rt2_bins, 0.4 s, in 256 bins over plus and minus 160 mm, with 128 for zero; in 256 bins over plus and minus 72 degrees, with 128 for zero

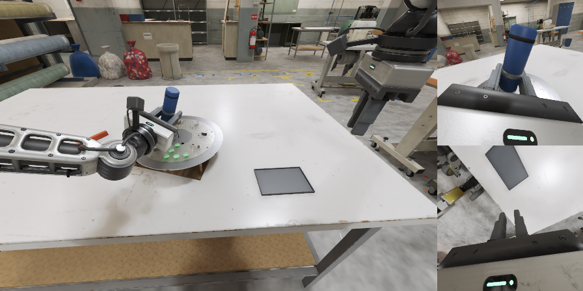R 400 -301 217, -1 0 -100, 93 -38 -1, 18. L 574 94 172, 93 -36 -1, -33 -87 -36, 34. Base. Head -4 38. Camera 127 -6 397, 78 -6 -62, -7 -100 0

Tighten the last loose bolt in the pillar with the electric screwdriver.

0 128 128 128 128 128 128 214 119 145 147 116 134 124 255 128 128 128 128 128
